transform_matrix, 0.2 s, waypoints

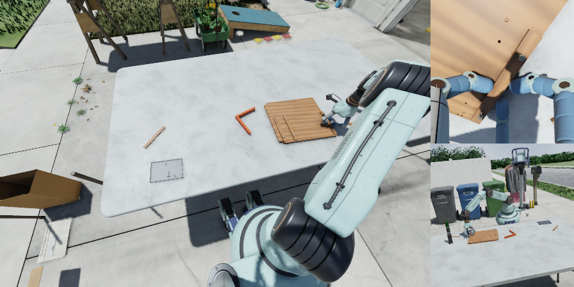R 346 -517 15, 0 2 -100, -9 -100 -2, 24, tips 0 -21 132, 16 10 132, -17 10 132. Base. Head -14 62. Camera 41 194 650, 46 -11 -88, -24 -97 0
matrix: 0.996 -0.091 0.002 0.346 -0.091 -0.996 0.020 -0.517 0.000 -0.020 -1.000 0.015; gripper: 0.024; thumb: 0.000 -0.021 0.132; index: 0.016 0.010 0.132; middle: -0.017 0.010 0.132
base: 0.000 0.000 0.000
head: -0.245 1.081

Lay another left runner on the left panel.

matrix: 0.996 -0.088 -0.003 0.346 -0.088 -0.996 0.011 -0.517 -0.004 -0.011 -1.000 0.015; gripper: 0.026; index: 0.018 0.010 0.132; middle: -0.018 0.010 0.133
base: -0.001 0.000 0.000
head: -0.247 1.079
